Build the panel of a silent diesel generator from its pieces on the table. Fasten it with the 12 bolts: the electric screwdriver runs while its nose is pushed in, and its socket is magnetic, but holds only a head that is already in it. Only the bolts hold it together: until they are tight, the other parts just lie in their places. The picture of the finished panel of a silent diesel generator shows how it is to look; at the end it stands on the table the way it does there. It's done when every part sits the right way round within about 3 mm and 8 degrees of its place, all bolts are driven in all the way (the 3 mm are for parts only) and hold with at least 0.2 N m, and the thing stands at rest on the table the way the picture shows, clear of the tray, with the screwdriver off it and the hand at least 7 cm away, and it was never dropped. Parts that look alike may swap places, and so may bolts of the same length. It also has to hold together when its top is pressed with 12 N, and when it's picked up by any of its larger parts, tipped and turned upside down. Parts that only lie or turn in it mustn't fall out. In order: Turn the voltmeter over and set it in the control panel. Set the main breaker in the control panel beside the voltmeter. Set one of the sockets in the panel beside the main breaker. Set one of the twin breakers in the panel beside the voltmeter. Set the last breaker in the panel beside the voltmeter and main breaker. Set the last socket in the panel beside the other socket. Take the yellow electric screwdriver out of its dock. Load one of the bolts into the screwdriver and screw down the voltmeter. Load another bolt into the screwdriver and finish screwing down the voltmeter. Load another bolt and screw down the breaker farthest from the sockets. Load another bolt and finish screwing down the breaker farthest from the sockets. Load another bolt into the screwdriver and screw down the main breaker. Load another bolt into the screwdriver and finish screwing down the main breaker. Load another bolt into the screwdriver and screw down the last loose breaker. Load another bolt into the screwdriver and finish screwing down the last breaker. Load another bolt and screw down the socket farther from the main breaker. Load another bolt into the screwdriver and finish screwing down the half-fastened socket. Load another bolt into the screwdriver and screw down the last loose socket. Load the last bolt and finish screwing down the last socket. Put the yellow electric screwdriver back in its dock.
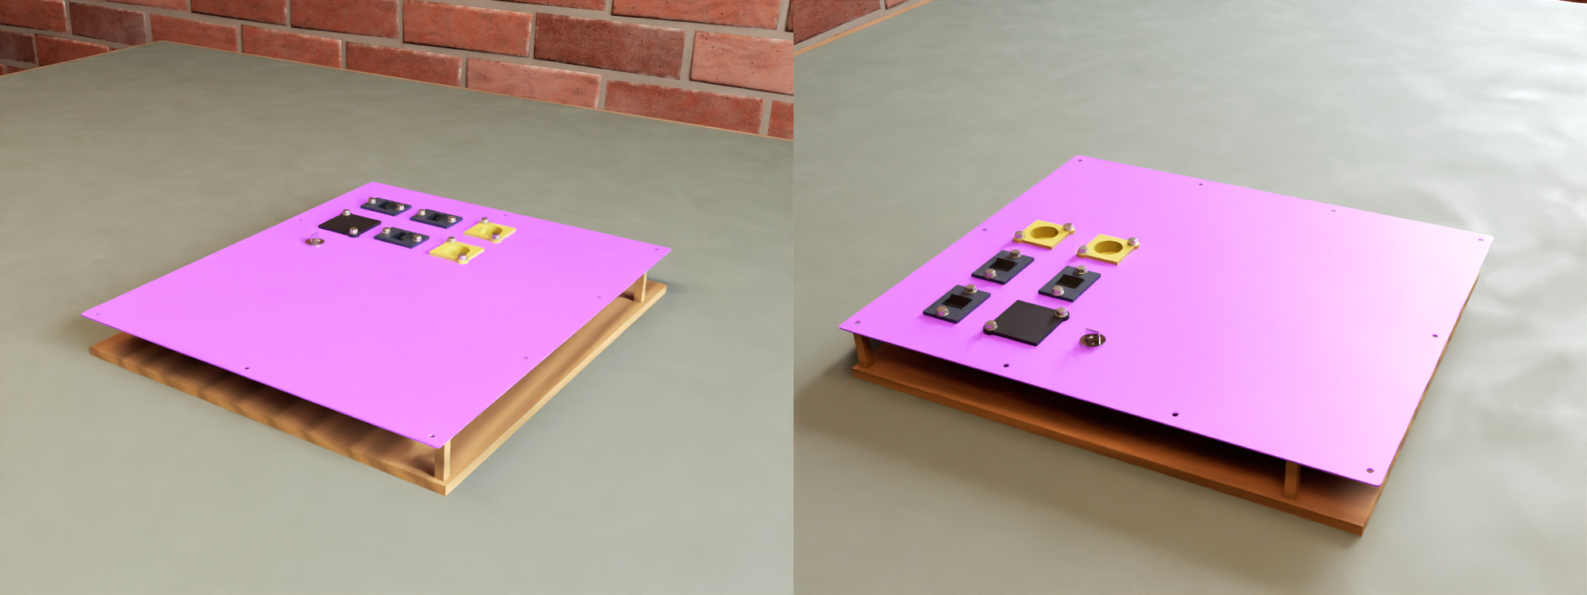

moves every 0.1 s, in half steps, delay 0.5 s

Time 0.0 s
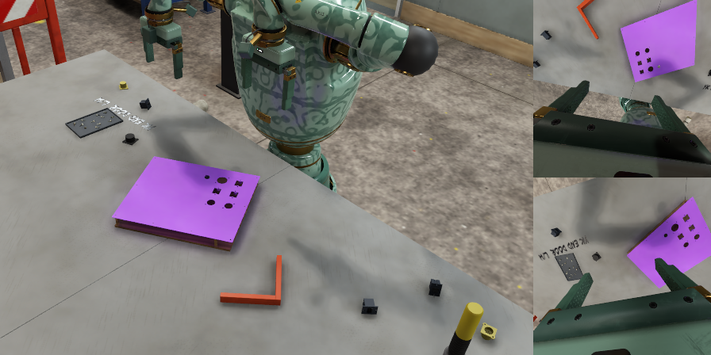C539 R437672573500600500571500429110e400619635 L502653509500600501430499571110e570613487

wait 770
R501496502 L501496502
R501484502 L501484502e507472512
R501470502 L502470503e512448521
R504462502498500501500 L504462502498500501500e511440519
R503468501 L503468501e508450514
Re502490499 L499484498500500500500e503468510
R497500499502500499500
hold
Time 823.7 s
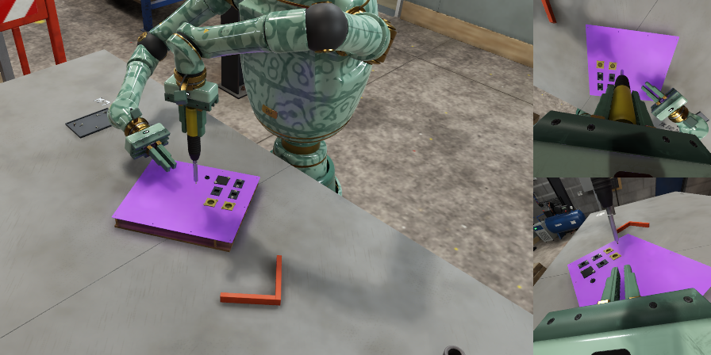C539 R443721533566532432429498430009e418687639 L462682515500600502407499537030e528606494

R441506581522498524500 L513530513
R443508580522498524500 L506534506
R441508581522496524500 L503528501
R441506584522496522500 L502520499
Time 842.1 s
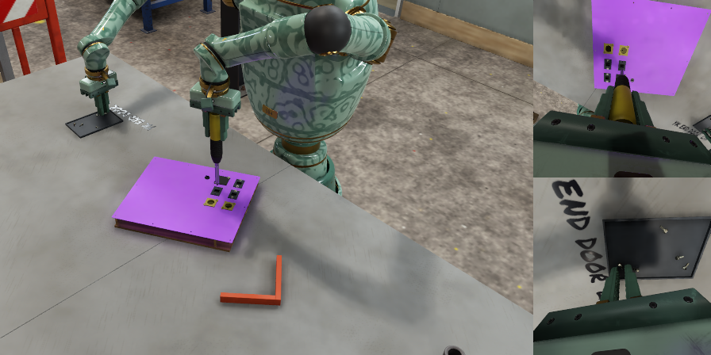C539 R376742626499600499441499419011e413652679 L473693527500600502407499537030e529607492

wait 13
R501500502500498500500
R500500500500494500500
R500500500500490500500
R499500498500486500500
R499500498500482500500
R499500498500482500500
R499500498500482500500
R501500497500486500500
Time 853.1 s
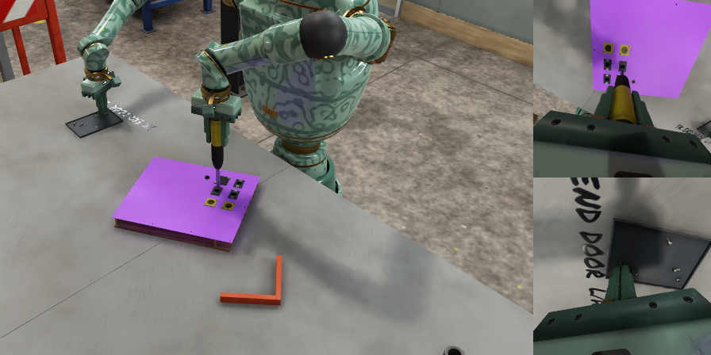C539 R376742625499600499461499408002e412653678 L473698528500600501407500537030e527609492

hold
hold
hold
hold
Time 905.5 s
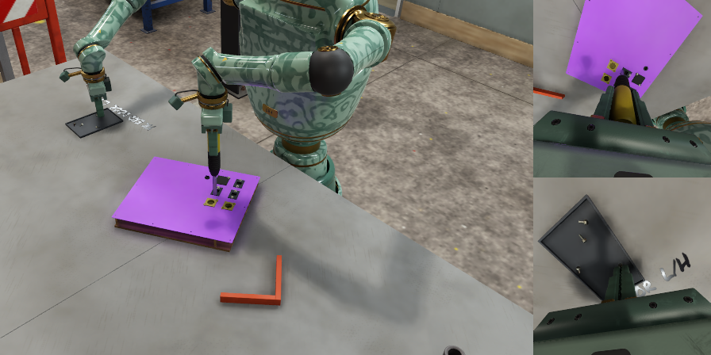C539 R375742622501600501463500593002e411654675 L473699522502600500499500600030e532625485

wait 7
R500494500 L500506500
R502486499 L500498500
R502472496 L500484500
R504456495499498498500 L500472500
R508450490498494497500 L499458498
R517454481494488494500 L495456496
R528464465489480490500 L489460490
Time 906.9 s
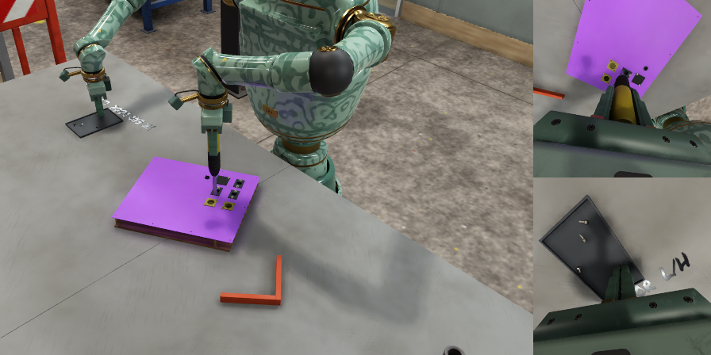C539 R375741622501600501463500593002e411654675 L473699522502600501499499600030e532625485

R542478445483470487500 L482462481
R553486429477462486500 L472464472500498500500
R563490423474458483500 L463468469
R566492419469456483500 L462472467
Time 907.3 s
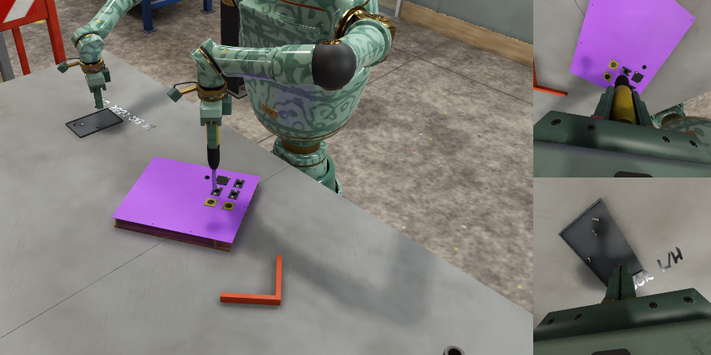C539 R376732620502600499460501592002e411651678 L472692521502600501499499600030e533621485

R564494415467456487500 L466476471
R562494416465458488500 L476482479498498501500
R564496415464458491500 L485488486
R562496416463460492500 L491494493
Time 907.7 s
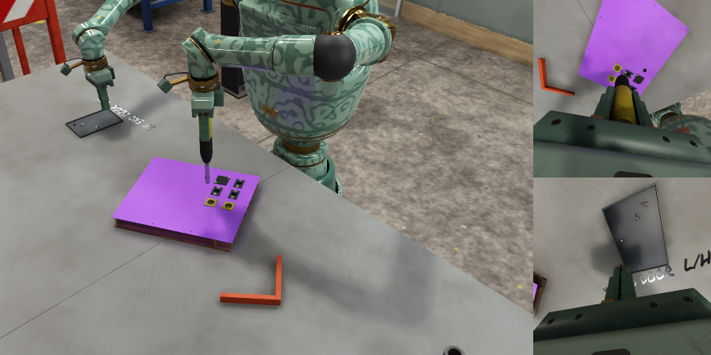C539 R385727607513598488440518578002e411650676 L467685516502600501498499600030e532617487

R563496418461460493500e496524465
R564496420457462495500
R566492419457466498500 L503496501
R566492419455468499500
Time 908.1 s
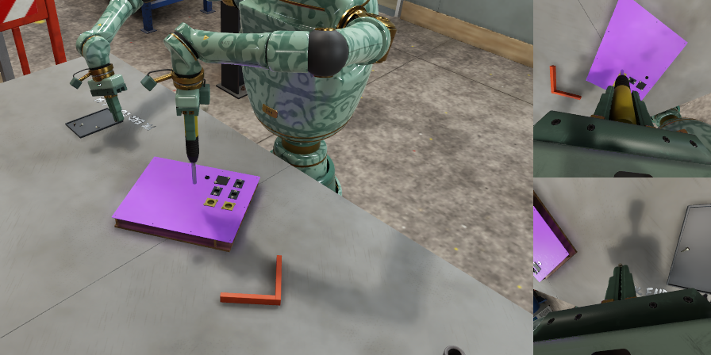C539 R399726589529591472422540548002e409655671 L460681511502600501497499600030e529616489

R563492418453468500500
R562494421454470502500
R562494421453472503500
R562494421449474505500
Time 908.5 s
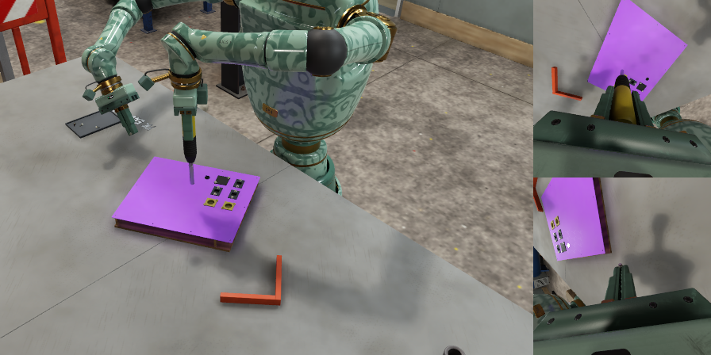C539 R413725571544579457415552509002e408660663 L460680510502600501497500600030e528616489

R561494419449476505500
R561494419450480506500
R561492419449482507500
R560492425449484507500
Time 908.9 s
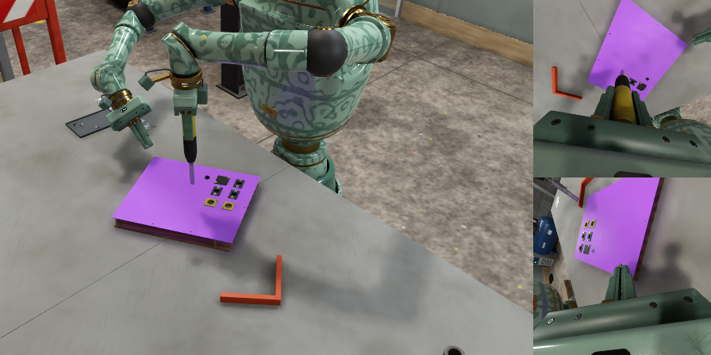C539 R425723556554565446417550476002e409670654 L460680510502600500497500600030e528616489

R557494428451488508500
R553498433460492507500
R547504442473496505500
R541508452485498502500
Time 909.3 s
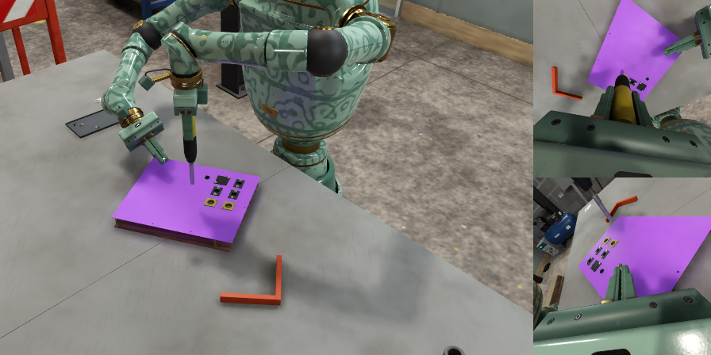C539 R440722536564542436424528442002e415682643 L460680510502600500497500600030e528616489

R535510461494500501500
R528508472
R519506482
R511502491
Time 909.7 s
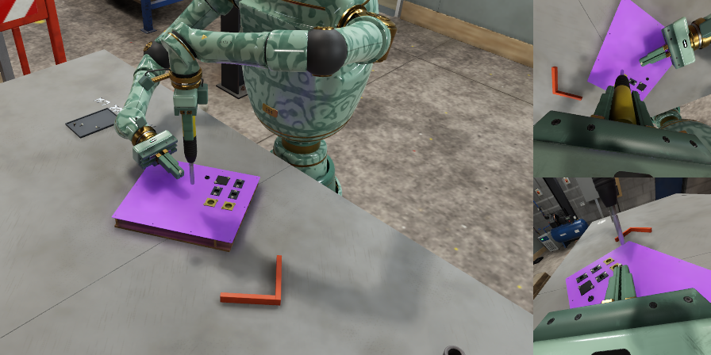C539 R452721521569523431429503430002e424692630 L460680510502600500497500600030e528616489

hold
hold
hold
hold
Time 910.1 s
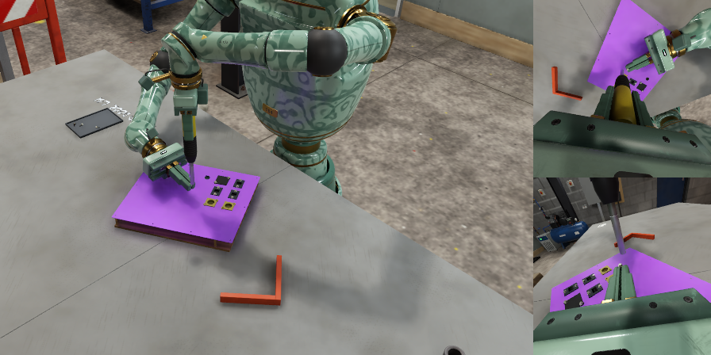C539 R459723513569521430429499430002e430695621 L460680510502600501497500600030e528616489

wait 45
L500500504
L501502509
L502502511
L502504511
L502504511
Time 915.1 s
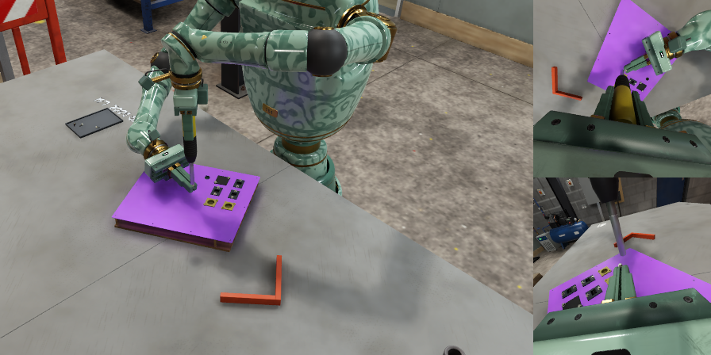C539 R460723512569521430429499430002e431695620 L460680510502600501497500600030e528616489

L501506509
L501506506
L502506503
L501504502
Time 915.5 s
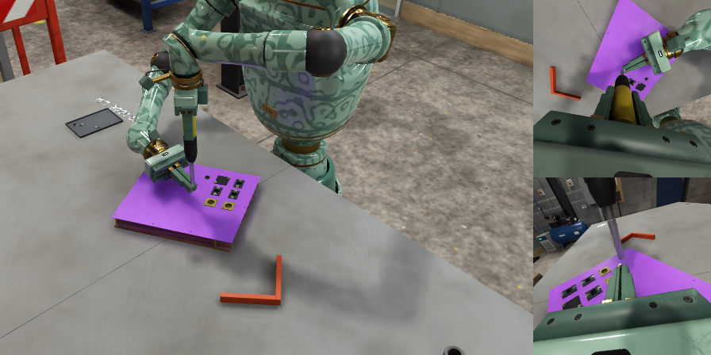C539 R460723512569521430429499430002e431695620 L460681512502600500497500600030e528616489

L500504500
L501496502
hold
hold
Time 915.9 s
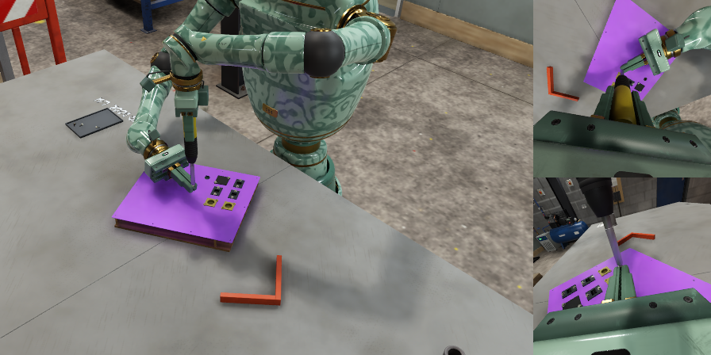C539 R460723512569521430429499430002e431695620 L460683513502600500497500600030e527617489

hold
hold
hold
hold
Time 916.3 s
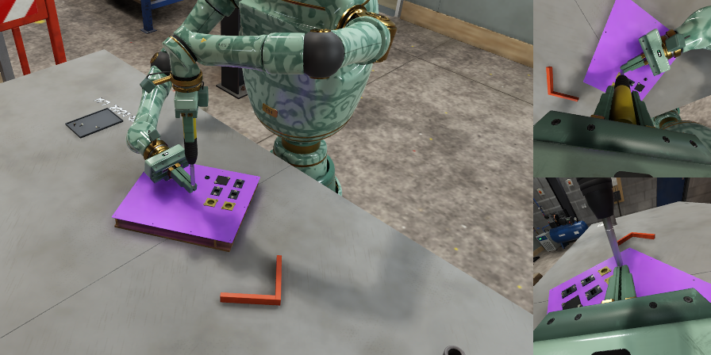C539 R460723512569521430429499430002e431695620 L460683513502600500497500600030e527617489

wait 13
L500498500502494499500
L500498500502480499500
L501498502500466500500
L502498503500462500500
L501498502500462500500
L501500502500462500500
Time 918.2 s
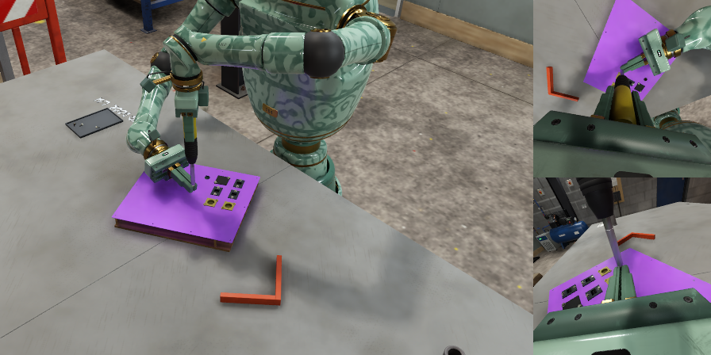C539 R460723512569521430429499430002e431695620 L460683513502600500497500600030e527617489

L501498502500462500500
L503498501501462502500
L503498501501462502500
L501500502502462499500
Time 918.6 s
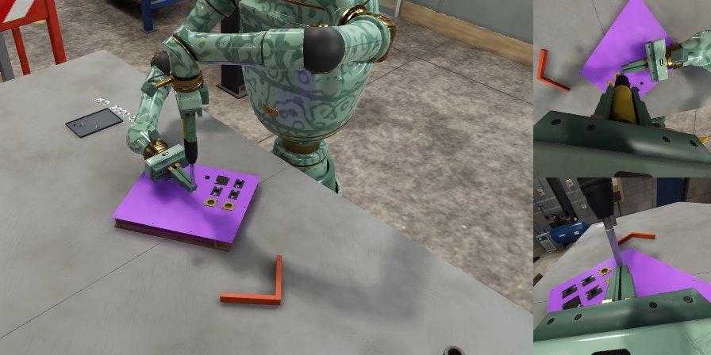C539 R460723512569521430429499430002e431695620 L460683513502600501472500596030e527615490

L499498503502462499500
L499498503500462500500
L501498502500462500500
L501500502501462502500
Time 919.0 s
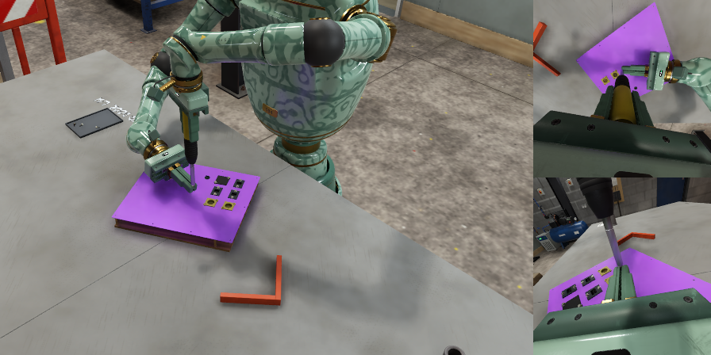C539 R460723512569521430429499430002e431695620 L459683513501600501446499584030e527613491

L501498502501462502500
L501496502500462500500
L501496502500468500500
hold
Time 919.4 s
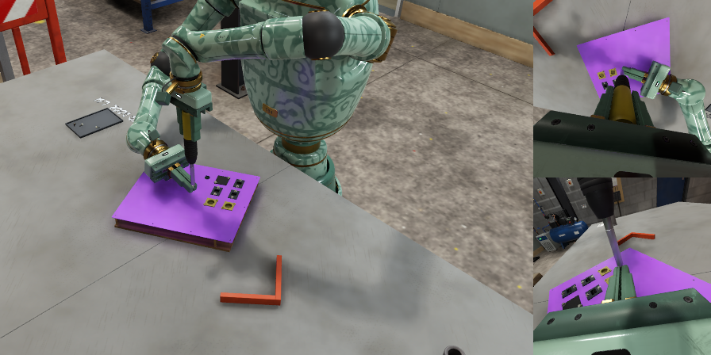C539 R460723512569521430429499430002e431695620 L459683513501600501424500565030e526610493

hold
hold
hold
Le502514492
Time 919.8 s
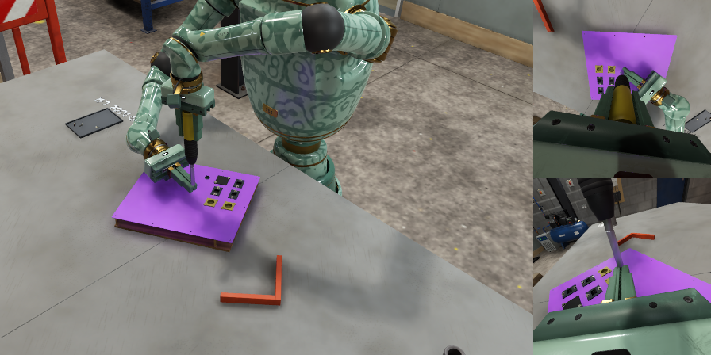C539 R460723512569521430429499430002e431695620 L459684513500600501410500543030e526607494

hold
L500498500503498501500
hold
hold
hold
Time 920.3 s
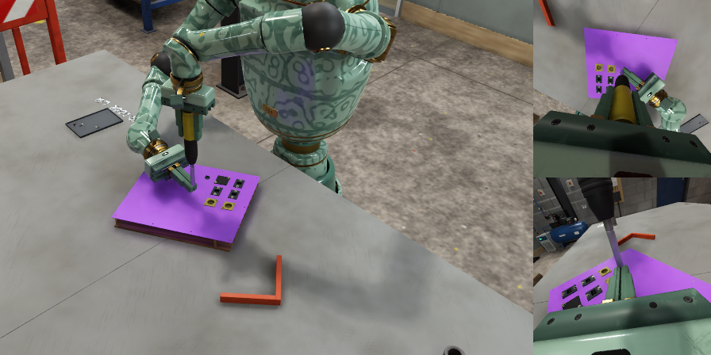C539 R460723512569521430429499430001e431695620 L459684513500600501407500537030e526606494

hold
hold
hold
hold
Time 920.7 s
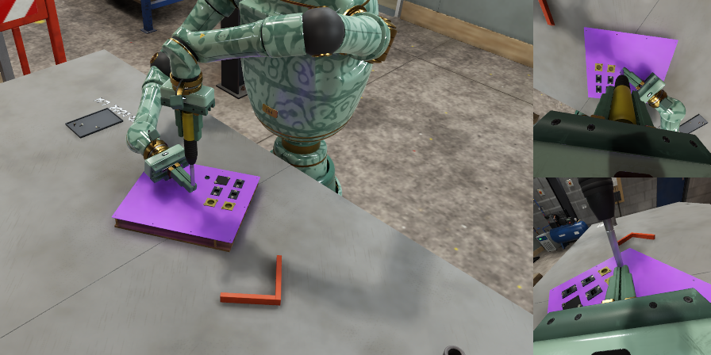C539 R460723512569521430429499430001e430696620 L459684512500600502407499536030e526608493

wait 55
R501500502500500500514
R501500502500500500508
hold
R502498499 L501496502
hold
hold
hold
hold
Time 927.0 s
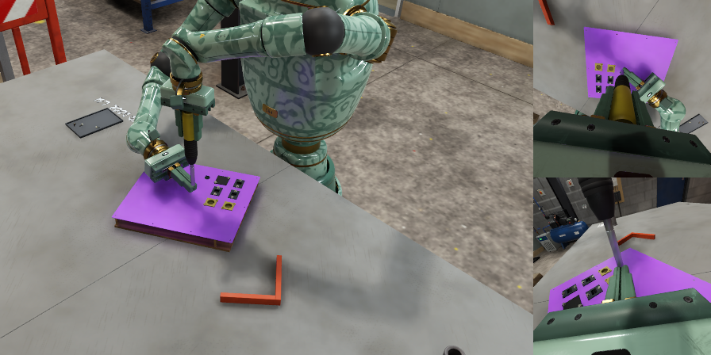C539 R460723512569521430429499430001e431696621 L459684513500600502407499536030e526608493

hold
hold
hold
hold
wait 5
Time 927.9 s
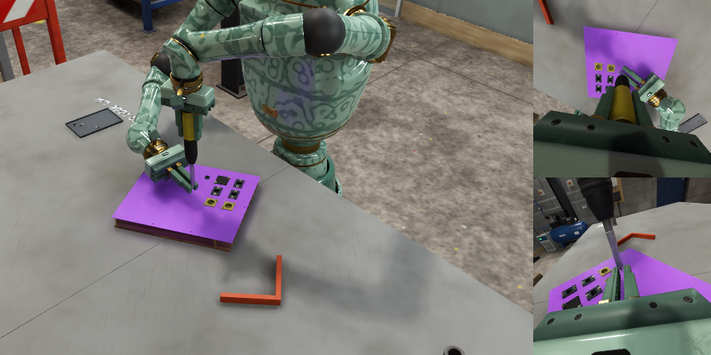C539 R460723512569521430429499430008e431696620 L459684513500600502407499536030e526608493

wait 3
R496498505
R489496513
R476492526
R464486540503500498500
R453486549514504492500 L503494501
R447490555525506487500 L505488501
R448498554539510479500 L519488505
R453504549551516472500 L536496506
R457506544557520471500 L548504506
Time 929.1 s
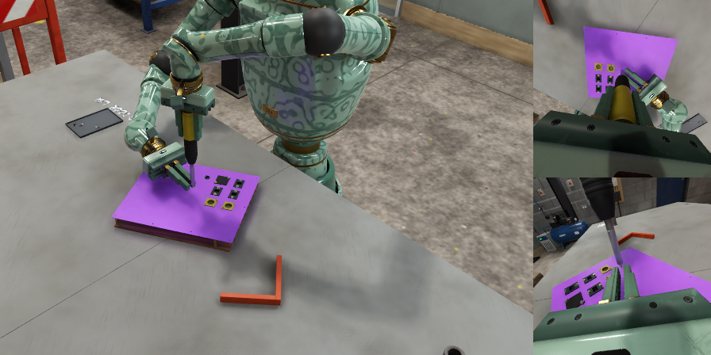C539 R457722515569521430429499430008e429695623 L459684513500600502407499536030e526608493

R456504543560522471500 L551506507
R454504544560526469500 L541514506
R454502544559528470500 L528522504499500498500
R451502543558530472500 L515530502
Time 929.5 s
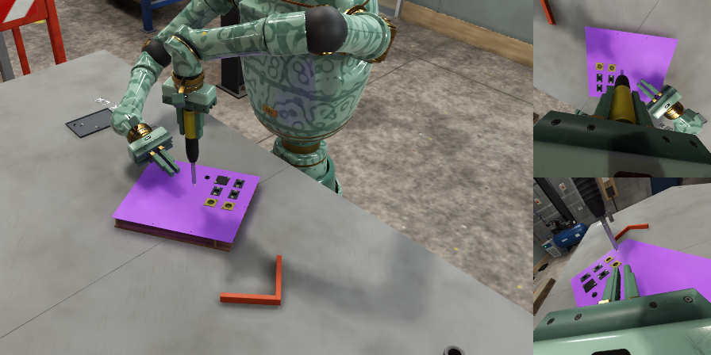C539 R446721526567527431426519435008e422690633 L461682513500600502407499536030e528607493

R451502543558534472500 L508534502
R455504546556536473500 L505528501
R455502546555538474500 L503516501
R454502544553540475500 L501508502
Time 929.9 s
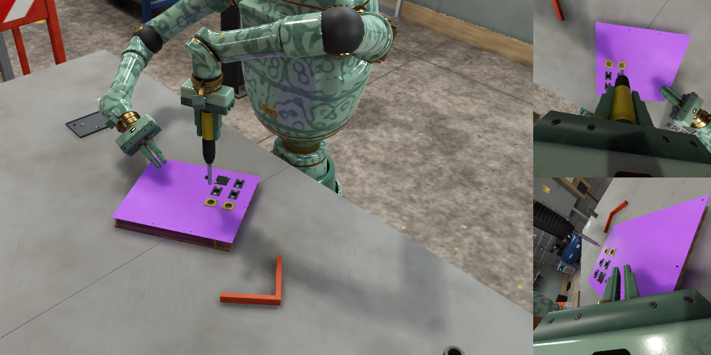C539 R436722536564542435427559466008e415682640 L470685514499600502407499536030e535606490

R454504544554542477500
R454504544552544478500
R453504547550548479500
R453504547549548480500
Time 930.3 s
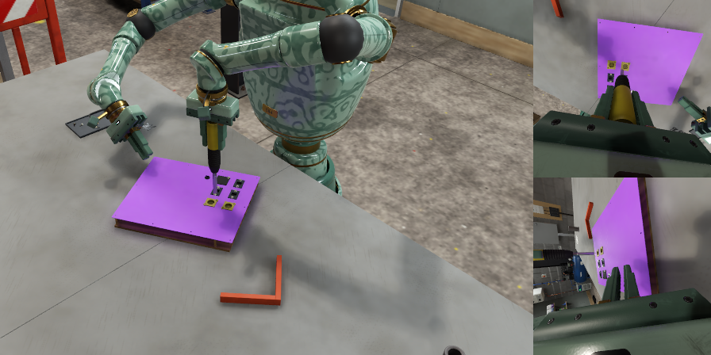C539 R425723545558556441439578514008e410673646 L472692514500600502407499536030e535609488

R452502545548550483500
R454502544546552484500
R455500546546554487500
R453500547544556488500
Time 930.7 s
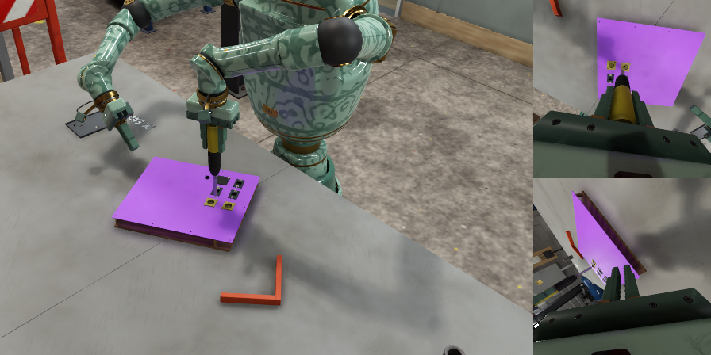C539 R415724555552568448465572560008e407666650 L472693514500600502407500536030e535610488

R452502545541558490500
R452504545539560491500
R452504545538560494500
R454502544536560495500
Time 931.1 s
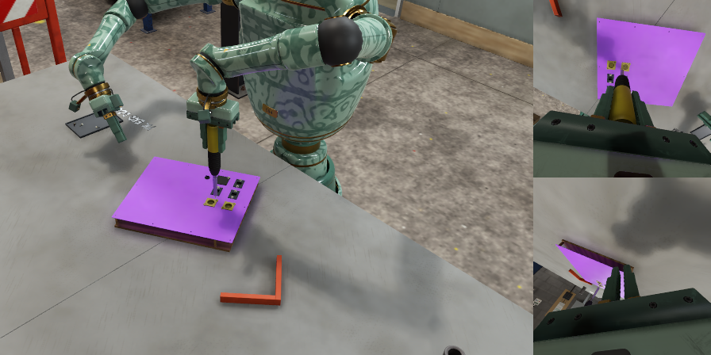C539 R404725565544579457503547588008e405660653 L472693514500600502407499536030e535610488

R457502544535562496500
R455502546533564497500
R452502545531566500500
R452502545529566501500e498484504
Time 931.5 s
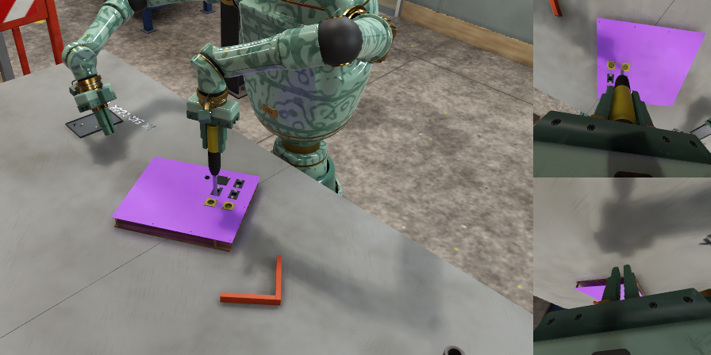C539 R394725575534588466546516587008e405656656 L472693514500600502407499536030e535610488

R453500547528566504500
R454500548525566506500
R453502549523568507500
R453502547520566509500
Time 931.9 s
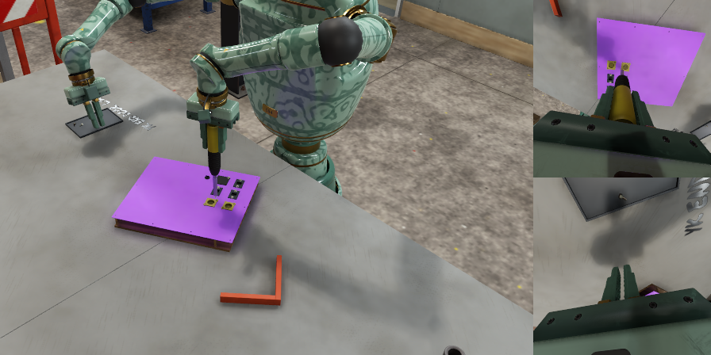C539 R384726584524594477581494558008e405653658 L472693514500600502407499536030e535610488

R458502539518560510500
R467512531512546509500
R479524519509530507500
R488536512505516504500
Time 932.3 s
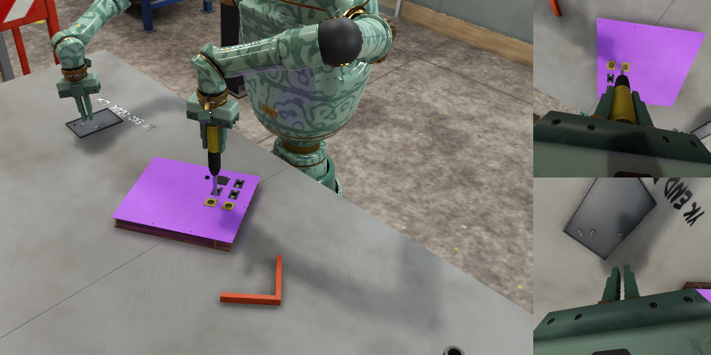C539 R373727594512599487599489510008e404651659 L472693514500600502407499536030e535610488

R496542505
R498534501
R502522499
R503510501
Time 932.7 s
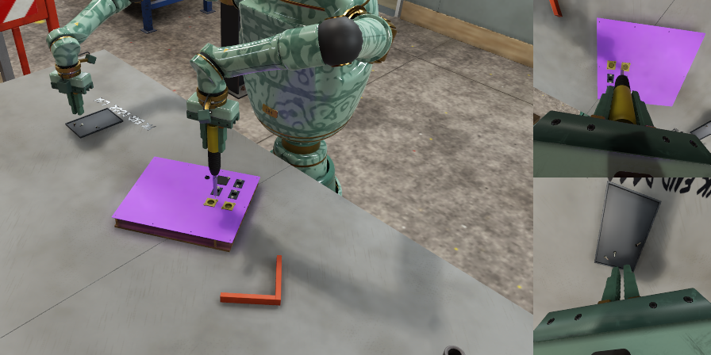C539 R364728603502600497594497465008e404651659 L472693514500600502407499536030e535610488

R501504502500502500500
hold
hold
hold
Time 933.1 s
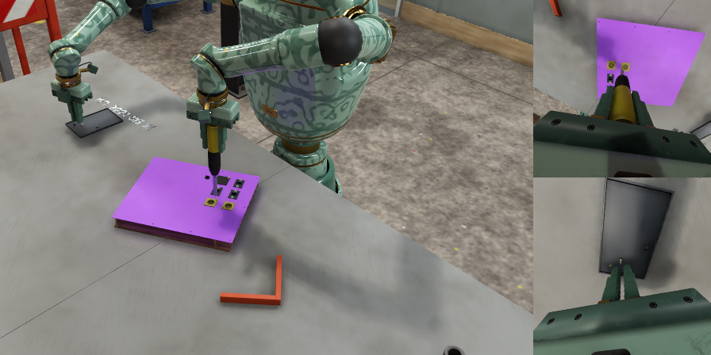C539 R362736604500600499591499459008e405654657 L472693514500600502407499536030e535610488

hold
hold
hold
hold
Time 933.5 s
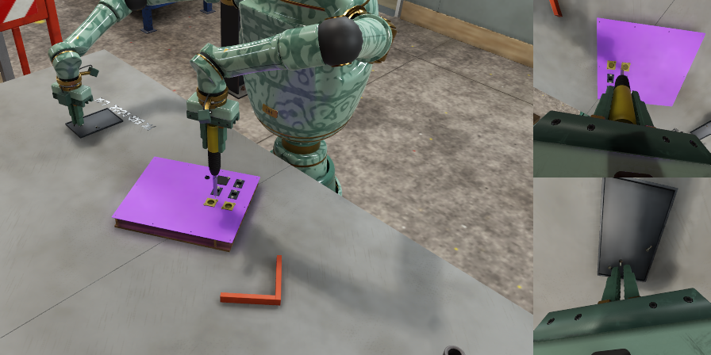C539 R362738604500600499591499458008e405655656 L472693514500600502407499536030e535610488

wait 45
R501498502
R504500507500502500500
R507502512500504500500
R506504515
R507504512500504500500
hold
hold
hold
hold
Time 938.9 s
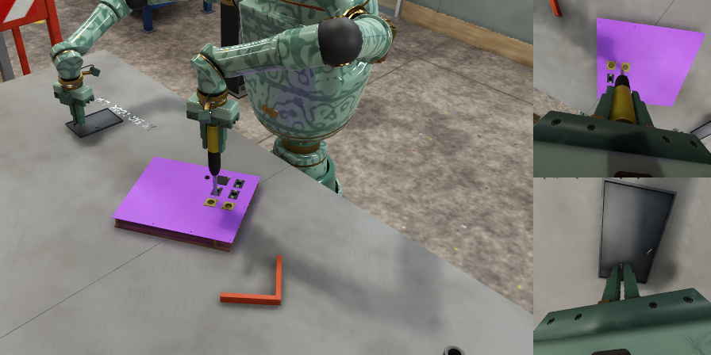C539 R363738606500600499590499457008e405655658 L472693514500600502407499536030e535610488

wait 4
R500500500
R498504501
R499508503
R501508502
R502506499
R502506499
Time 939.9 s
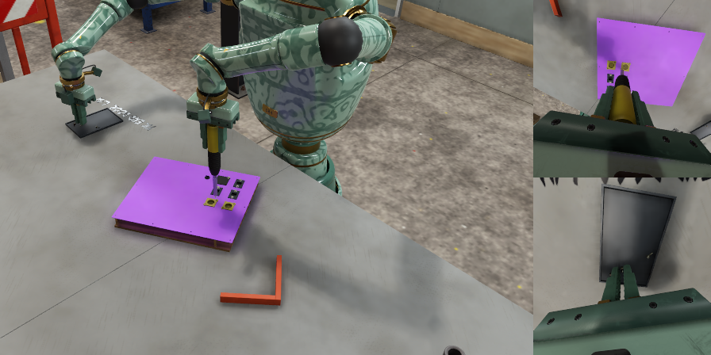C539 R364739607500600499589499455008e405655659 L472693514500600502407499536030e535610488

R500506500
R500506500
hold
R501498502
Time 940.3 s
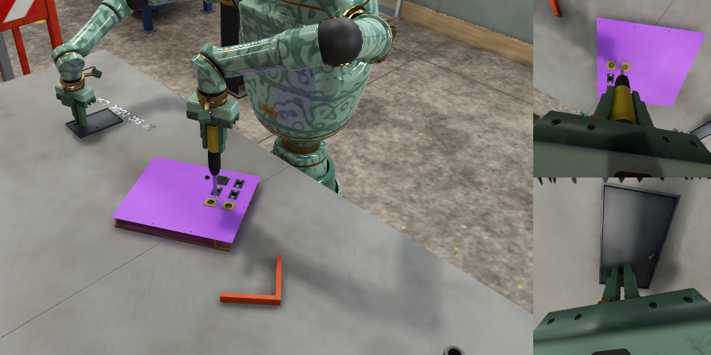C539 R363741607501600499589499455008e405656659 L472693514500600502407499536030e535610488

hold
hold
hold
hold
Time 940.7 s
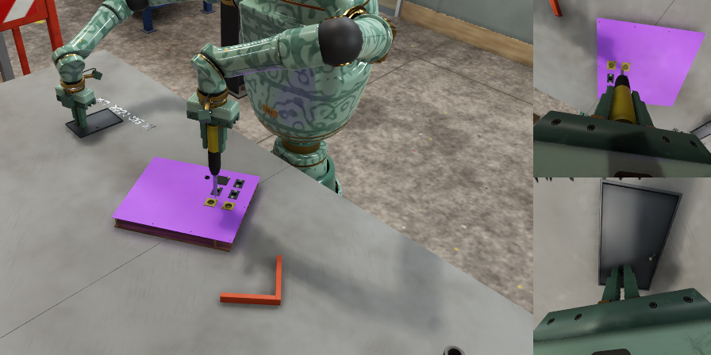C539 R363742607500600499589499455008e405657658 L473693514500600502407499536030e535610488

R500500500
hold
hold
hold
hold
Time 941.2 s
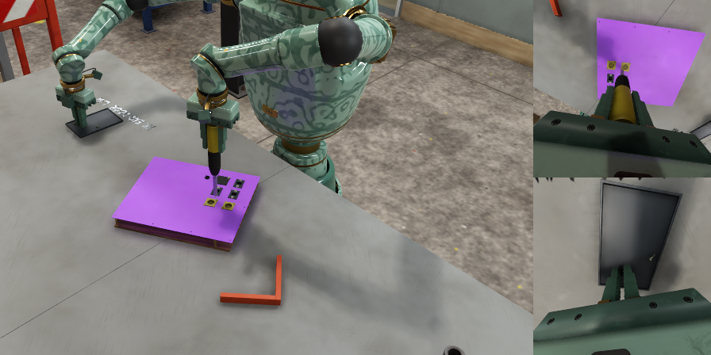C539 R363742607500600499589499455008e405657658 L472693514500600502407499536030e535610488

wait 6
R501498502501500502503
R501498502501500502503
R502498499498500501497
R503498498
R503498498500500500497
R503500498
R503502498500500500505
hold
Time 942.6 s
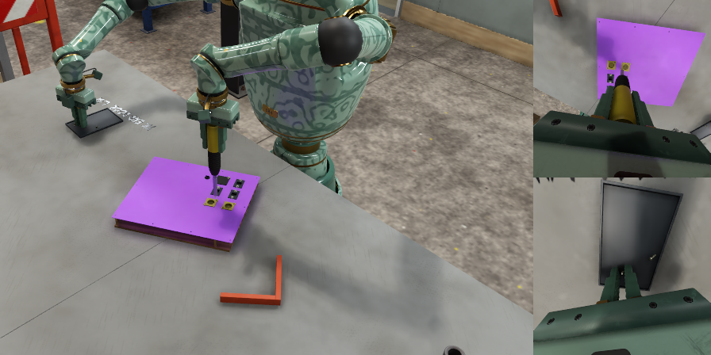C539 R363742607500600500589500455007e405657658 L472693514500600502407499536030e535610488

hold
hold
R500500500
R498500497
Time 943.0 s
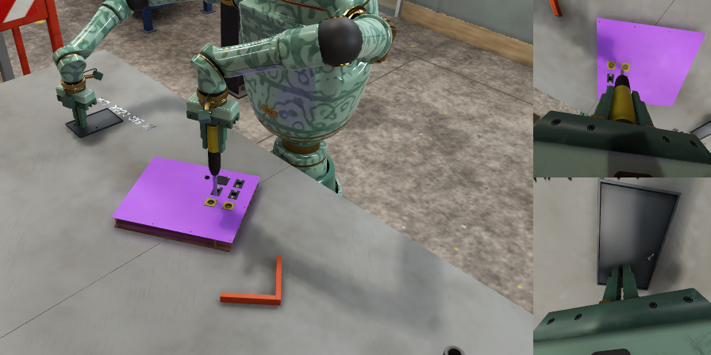C539 R364742606500600499589500455006e405657658 L472693514500600502407499536030e535610488

R495498491
R492500486
R492500486
R496502489
R497502495
hold
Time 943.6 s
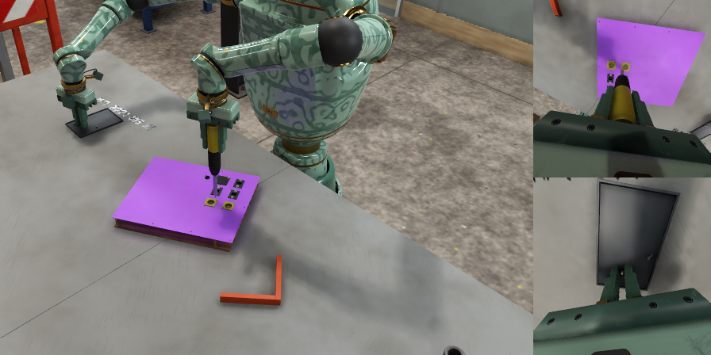C539 R364742606500600500589500455011e405657658 L473693514500600502407499536030e535610488

hold
hold
hold
hold
